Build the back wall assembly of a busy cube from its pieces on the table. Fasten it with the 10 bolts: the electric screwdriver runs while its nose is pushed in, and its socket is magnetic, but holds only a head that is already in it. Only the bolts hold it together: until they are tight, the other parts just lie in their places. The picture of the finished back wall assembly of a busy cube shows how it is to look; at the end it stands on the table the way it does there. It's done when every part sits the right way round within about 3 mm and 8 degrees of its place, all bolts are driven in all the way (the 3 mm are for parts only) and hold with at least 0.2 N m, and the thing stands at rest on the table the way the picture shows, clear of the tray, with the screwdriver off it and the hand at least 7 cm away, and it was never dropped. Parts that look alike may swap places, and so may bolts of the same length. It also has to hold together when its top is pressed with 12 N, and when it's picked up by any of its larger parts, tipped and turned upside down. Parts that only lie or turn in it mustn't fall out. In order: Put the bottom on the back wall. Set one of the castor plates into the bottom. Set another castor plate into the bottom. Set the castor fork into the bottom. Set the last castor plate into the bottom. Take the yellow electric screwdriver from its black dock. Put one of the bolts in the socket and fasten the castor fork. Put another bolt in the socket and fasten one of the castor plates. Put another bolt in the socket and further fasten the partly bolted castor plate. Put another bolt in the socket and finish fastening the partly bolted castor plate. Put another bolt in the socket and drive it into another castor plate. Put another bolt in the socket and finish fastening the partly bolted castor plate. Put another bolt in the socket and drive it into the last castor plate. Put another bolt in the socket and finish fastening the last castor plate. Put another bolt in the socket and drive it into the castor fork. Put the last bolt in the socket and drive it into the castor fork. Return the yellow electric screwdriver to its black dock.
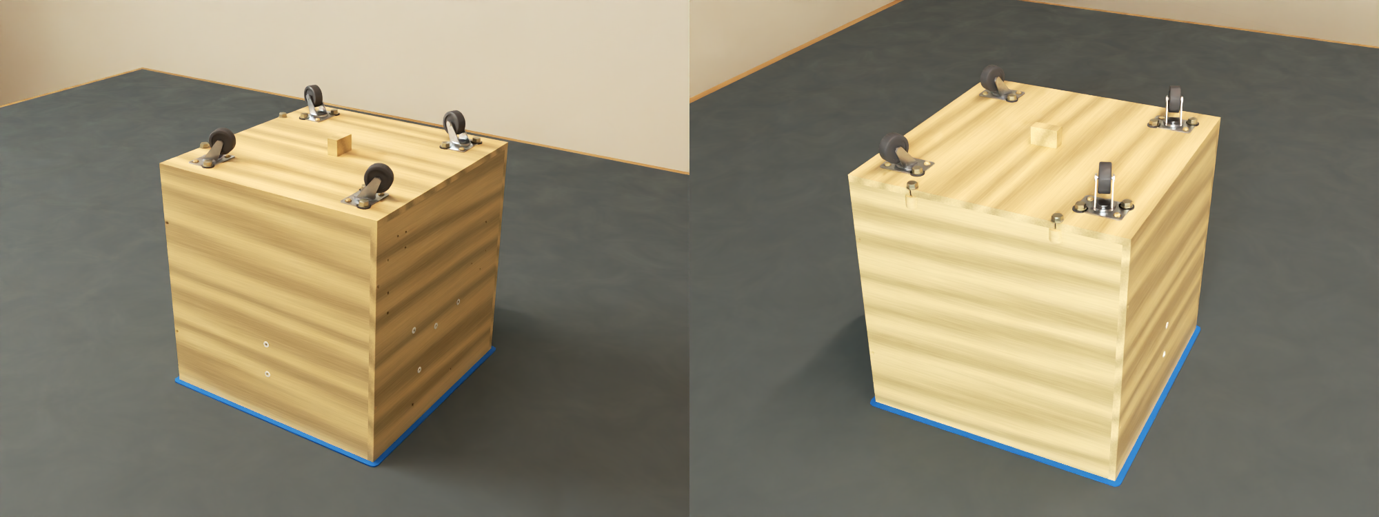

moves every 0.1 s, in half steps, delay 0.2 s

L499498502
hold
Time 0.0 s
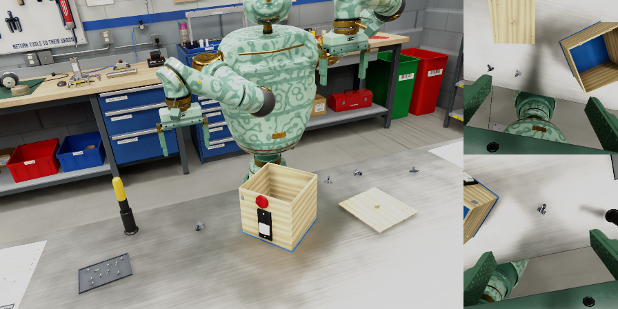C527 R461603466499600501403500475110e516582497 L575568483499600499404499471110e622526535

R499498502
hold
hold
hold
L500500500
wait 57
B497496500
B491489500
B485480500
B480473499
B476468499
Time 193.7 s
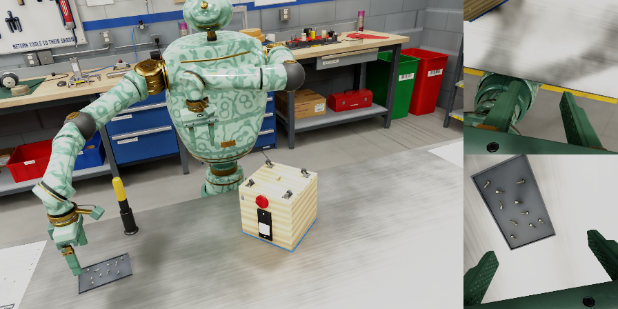C527 R385654420498600499525500403105e376587489 L469615494499600499404499472048e539566504

R527498508 B499486500
R527500506 B499486500
R529500507 B500486499
R531498509 B500485499
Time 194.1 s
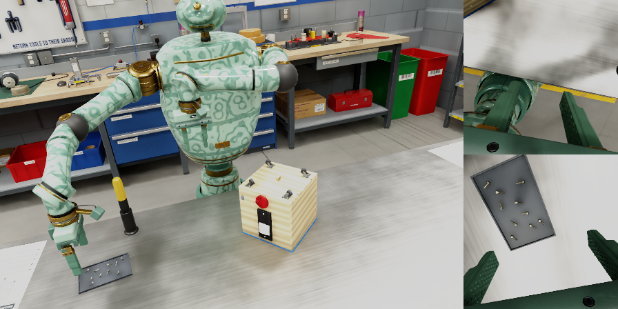C527 R385654420498600499525500403105e370587488 L463615492499600499404499471048e534566502

R531498509 B499485500
R531498509 B499484500
R531498508 B499484500
R534500506 B499484500
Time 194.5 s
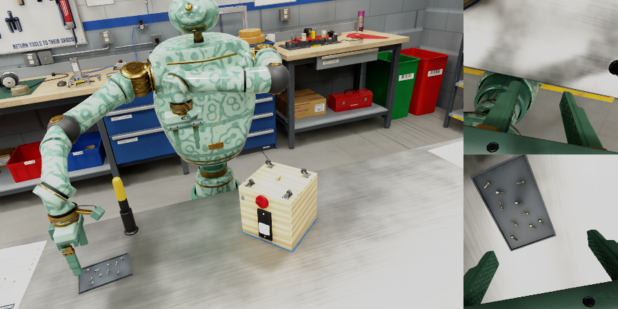C527 R385654420498600499525500403105e364588487 L458615491499600499404499472048e528566501

R533500508 B500483500
R533498508 B500483500
R533498508 B499483500
R535498509 B499483499
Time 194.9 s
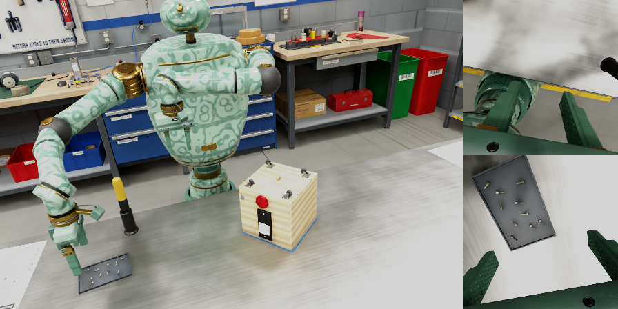C527 R385654420498600499525500403105e358588485 L450615489499600499404499472048e520566499

R534498511e508494494 B499483499
R535500509 B499482500
R535498509 B499482500
R533500508 B499483500
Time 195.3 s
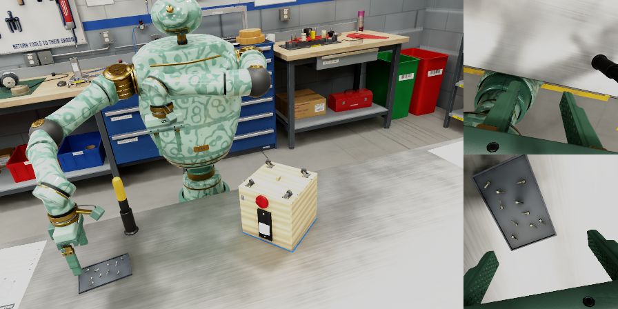C527 R385654420498600499524500403105e352588482 L443615488499600499404499472048e513566498

R535498509 B499483500
R537498509 B499482500
R533498508 B500482500
R533500508 B500483500
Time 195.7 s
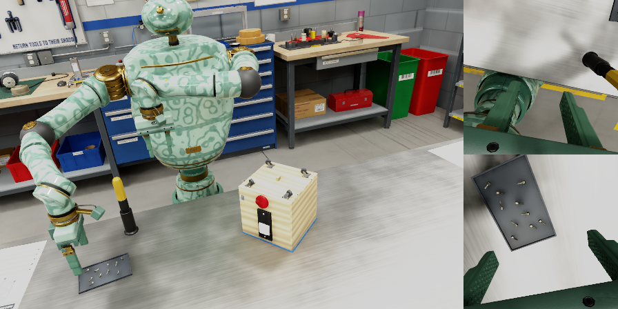C527 R385654420498600499524500403105e347588479 L435615486499600499404499472048e506566496

R535500509 B499483499
R535498509 B499483499
R531498509 B499483500
R531500508 B499484500
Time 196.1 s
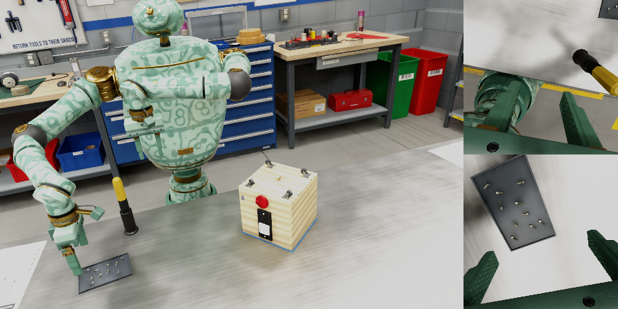C527 R385654420498600499524500403105e342589476 L428615484499600499404499472048e498566494

R531498508 B499484500
R533498508 B500484500
R531498509 B500485500
R529500507 B499485500
